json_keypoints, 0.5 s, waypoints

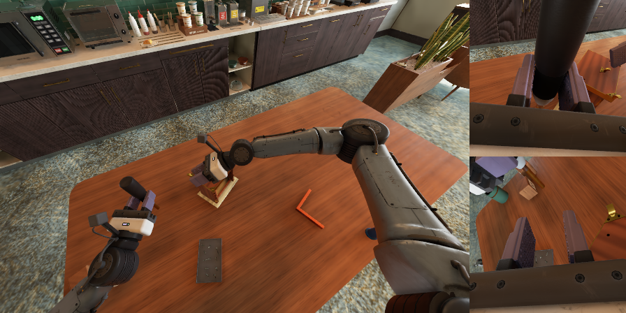R 511 -37 297, 15 89 -43, 88 -32 -34, 36. L 512 126 309, 87 -49 -1, -49 -87 0, 30. Base. Head -27 54. Camera 225 -33 763, 52 -27 -81, -45 -89 0
{"right": {"points": [492.8, -143.2, 349.2, 486.6, -27.7, 306.8, 535.8, -45.5, 287.6]}, "left": {"points": [408.2, 185.6, 309.4, 500.2, 104.6, 308.7, 524.8, 147.9, 308.8]}, "base": [0.0, 0.0, 0.000], "head": [-0.471, 0.942]}

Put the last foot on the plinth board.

{"right": {"points": [510.9, -136.5, 363.4, 488.1, -56.6, 272.5, 540.0, -43.5, 288.1]}, "left": {"points": [408.1, 185.7, 310.1, 507.5, 117.6, 309.6, 517.4, 135.0, 309.6]}, "base": [0.1, 0.0, 0.000], "head": [-0.473, 0.941]}
